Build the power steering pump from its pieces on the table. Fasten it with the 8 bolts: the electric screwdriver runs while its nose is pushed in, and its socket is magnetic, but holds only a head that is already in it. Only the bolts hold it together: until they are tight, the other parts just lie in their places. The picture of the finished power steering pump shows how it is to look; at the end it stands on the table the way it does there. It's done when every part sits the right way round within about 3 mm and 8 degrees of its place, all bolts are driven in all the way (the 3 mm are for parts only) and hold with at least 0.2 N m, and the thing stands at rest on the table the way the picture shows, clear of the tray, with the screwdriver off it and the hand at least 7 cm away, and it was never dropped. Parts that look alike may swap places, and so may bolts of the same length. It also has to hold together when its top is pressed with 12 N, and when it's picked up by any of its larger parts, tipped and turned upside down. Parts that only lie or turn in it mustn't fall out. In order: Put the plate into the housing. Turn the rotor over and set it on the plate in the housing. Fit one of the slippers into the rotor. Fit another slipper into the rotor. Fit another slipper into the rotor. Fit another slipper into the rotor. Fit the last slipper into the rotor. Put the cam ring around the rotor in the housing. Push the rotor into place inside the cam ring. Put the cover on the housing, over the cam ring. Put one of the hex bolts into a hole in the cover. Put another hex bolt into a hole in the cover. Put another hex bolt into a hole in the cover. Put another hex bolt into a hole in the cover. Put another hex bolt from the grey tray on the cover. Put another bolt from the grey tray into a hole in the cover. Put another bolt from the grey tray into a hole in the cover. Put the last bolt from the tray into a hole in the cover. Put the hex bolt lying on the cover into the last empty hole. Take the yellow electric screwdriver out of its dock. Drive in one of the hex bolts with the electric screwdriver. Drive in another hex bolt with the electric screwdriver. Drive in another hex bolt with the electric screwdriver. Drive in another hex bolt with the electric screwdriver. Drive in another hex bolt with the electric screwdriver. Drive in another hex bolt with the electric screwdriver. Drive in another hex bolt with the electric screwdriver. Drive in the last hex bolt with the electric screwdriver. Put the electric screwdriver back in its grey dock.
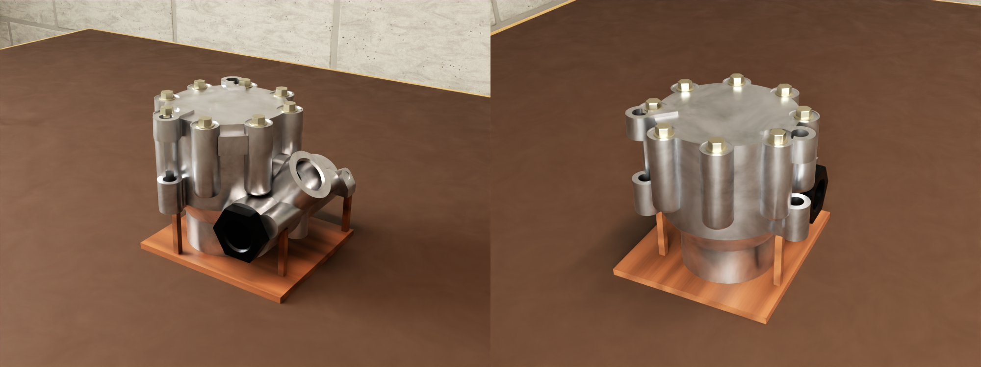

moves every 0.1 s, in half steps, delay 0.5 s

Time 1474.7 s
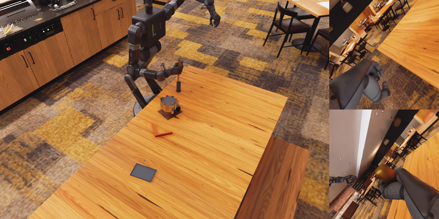C542 R530779707541492591591492459000t535564602i520538568m505537567r491533562l478532559e425799717 L607743803500600501441500580007t518469606i518437608m506456574r490460566l479461560e546694884

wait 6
Ri501506489
Rm500509490r499511492
hold
hold
hold
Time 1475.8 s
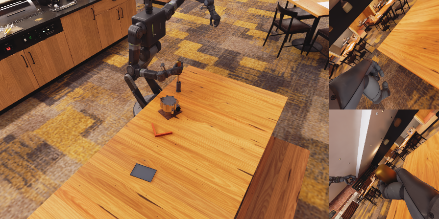C542 R530779707541492591591492459000t535564602i520538568m506537567r491533562l478532559e425799717 L607743803500600501441500580007t518469606i518437608m506456574r490460566l479461560e546694884

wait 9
R500502498
R502510498498500500500
R502522498
R502530496
R500538496e498500500
R500544498e492498492
R498552500e489496487
R498556498498500502500
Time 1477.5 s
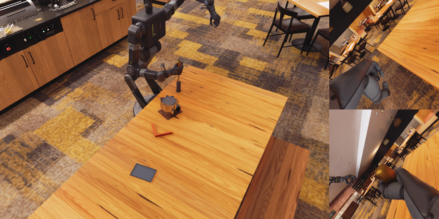C542 R530780707541492591591491459000t535564602i520538568m506537567r491533562l478532559e425799717 L607743803500600501441500580007t518469606i518437608m506456574r490460566l479461560e546694884

R498552498
R502546498
R502538498
R502528498e504500494
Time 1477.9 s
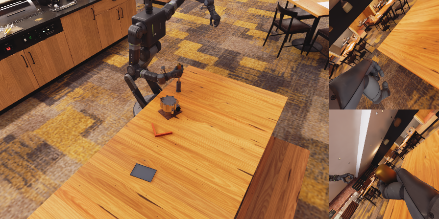C542 R530788707541492591591491459000t535564602i520538568m506537567r491533562l478532559e424799716 L607743803500600501441500580007t518469606i518437608m506456574r490460566l479461560e546694884

R498520498
hold
hold
hold
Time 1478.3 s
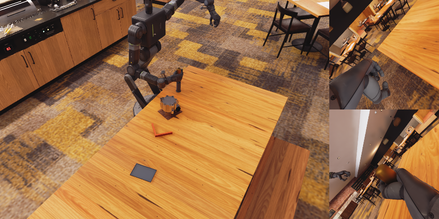C542 R530799707541493591591491458000t535564602i520538568m506537567r491533562l478532559e426799717 L607743803500600501441500581007t518469606i518437608m506456574r490460566l479461560e546694884

hold
hold
R500500498500500498500i500501498m500503497r500504497l500505496
Rt499497504i500498507m500502500
